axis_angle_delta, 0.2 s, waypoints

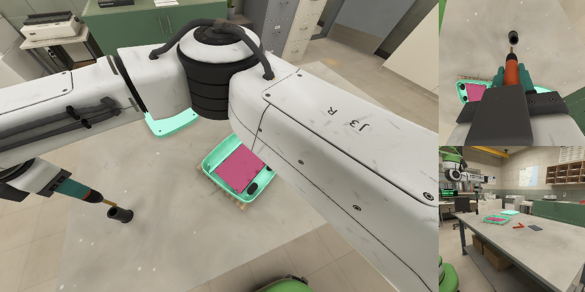R 726 448 1047, 1 0 -100, 64 77 0, 30. Base. Head -20 56. Camera 509 171 1388, 52 -19 -83, -34 -94 0

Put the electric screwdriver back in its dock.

position: 0.0 0.0 0.1; gripper: 0.0
base: -0.1 1.1 0.0
